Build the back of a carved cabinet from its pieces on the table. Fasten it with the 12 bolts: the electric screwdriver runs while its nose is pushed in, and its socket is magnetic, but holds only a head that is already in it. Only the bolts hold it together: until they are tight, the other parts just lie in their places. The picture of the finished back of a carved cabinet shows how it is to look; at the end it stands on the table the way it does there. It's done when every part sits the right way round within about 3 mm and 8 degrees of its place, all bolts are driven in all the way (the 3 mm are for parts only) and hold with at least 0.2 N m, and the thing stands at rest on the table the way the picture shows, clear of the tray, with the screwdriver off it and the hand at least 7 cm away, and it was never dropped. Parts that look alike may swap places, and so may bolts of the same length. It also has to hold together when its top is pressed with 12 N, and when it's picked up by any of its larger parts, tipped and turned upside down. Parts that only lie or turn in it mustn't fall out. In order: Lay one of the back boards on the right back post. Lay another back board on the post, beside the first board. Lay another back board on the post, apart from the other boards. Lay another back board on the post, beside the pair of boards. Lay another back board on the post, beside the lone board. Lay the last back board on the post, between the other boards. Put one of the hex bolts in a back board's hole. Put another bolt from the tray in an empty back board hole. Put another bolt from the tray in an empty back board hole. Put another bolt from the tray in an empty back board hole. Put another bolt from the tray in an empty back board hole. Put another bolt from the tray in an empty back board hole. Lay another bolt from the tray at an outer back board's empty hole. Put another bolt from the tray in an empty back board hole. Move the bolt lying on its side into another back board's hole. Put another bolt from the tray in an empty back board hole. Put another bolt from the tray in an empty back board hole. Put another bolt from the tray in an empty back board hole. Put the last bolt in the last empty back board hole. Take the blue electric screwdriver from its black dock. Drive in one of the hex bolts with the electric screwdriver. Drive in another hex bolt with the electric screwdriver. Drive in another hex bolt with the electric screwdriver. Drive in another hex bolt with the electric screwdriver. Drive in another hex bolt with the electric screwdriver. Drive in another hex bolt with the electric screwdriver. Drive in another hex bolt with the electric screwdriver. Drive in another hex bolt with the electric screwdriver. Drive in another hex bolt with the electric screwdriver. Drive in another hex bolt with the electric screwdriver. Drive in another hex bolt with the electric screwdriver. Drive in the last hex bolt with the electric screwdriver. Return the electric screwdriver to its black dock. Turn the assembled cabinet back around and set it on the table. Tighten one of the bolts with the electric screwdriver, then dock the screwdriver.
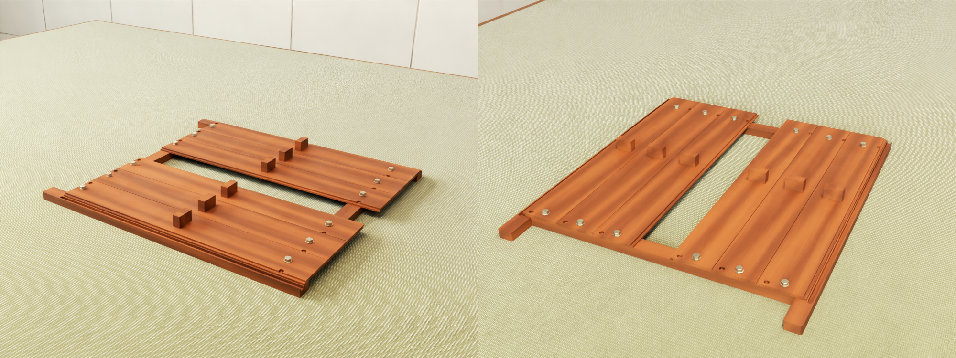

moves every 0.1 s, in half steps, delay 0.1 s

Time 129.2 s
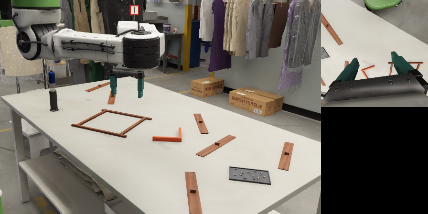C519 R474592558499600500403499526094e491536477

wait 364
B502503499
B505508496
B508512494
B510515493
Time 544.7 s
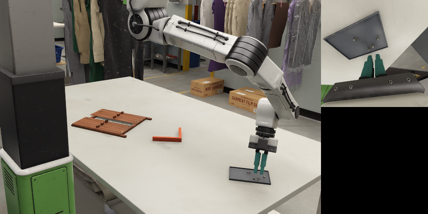C519 R595651521484591462592500461010e566543494

R505510512458500516500e533558592
R503512511463502515500
R503510508474502511500
R503506504485500508500
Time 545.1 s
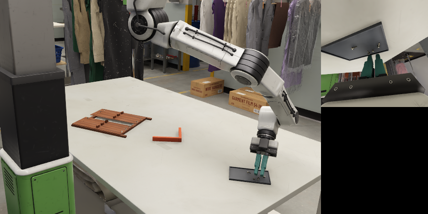C519 R596654523473573437592500460010e574554514

R501508503492498503500
R501506503
R500506500
hold
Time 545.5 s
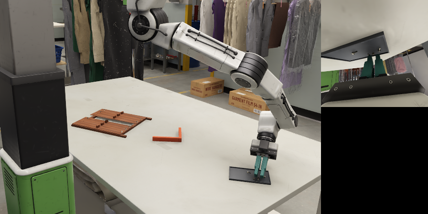C519 R596656524471567432592500460010e576557520

R498504499
R498504499
R498504499
R500502500
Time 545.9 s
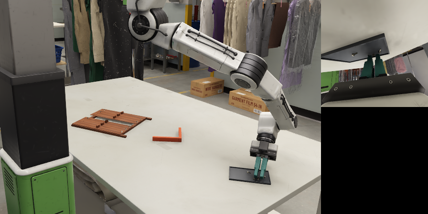C519 R596657524471567432592500460010e576558520

hold
R500502500
hold
R500502500
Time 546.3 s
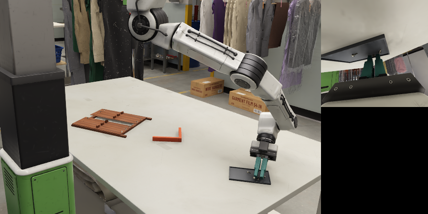C519 R596657524471567432592500460010e576558521

hold
hold
hold
hold
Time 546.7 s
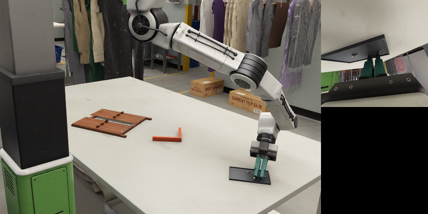C519 R596657524471567432592500460010e576558521

hold
R500500500500500500490
hold
hold
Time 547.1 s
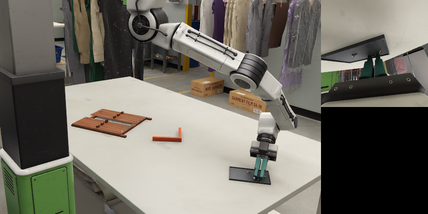C519 R596657524471567432592500460010e576558521

hold
hold
hold
hold
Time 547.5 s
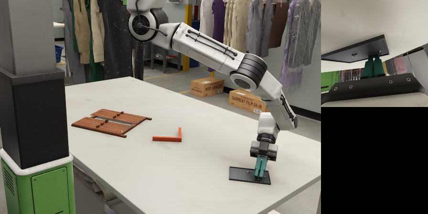C519 R596657524471567432592500460006e576558521

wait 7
R498496499
R498490499
R499478502504500497500
R498470504509500496500
R490468511522498493500
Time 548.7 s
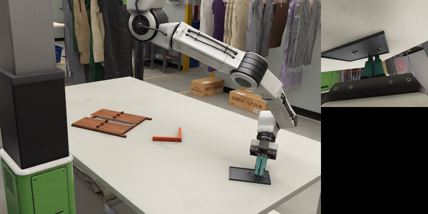C519 R596655524472568432592499461006e576556519

R484470523532494490500
R472472537541488485500e465460412
R461476554549484483500
R451478569550482486500
